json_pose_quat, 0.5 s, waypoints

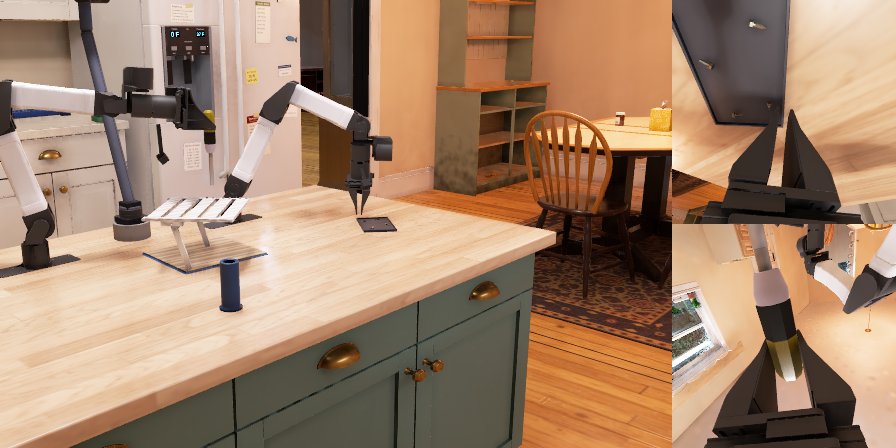R 257 92 320, 46 89 -8, -89 46 -1, 27. L 365 537 42, -11 10 -99, -75 -66 1, 11. Camera 1772 -1031 548, -67 70 -25, 72 69 0
{"right": {"position": [0.257, 0.092, 0.320], "rotation": [0.580, -0.385, 0.626, 0.352], "gripper": 0.027}, "left": {"position": [0.365, 0.537, 0.042], "rotation": [0.024, -0.908, 0.412, 0.069], "gripper": 0.011}}

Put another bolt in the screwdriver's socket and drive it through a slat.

{"right": {"rotation": [0.580, -0.384, 0.626, 0.352], "gripper": 0.017}, "left": {"position": [0.366, 0.561, 0.030], "rotation": [0.041, -0.916, 0.389, 0.084]}}
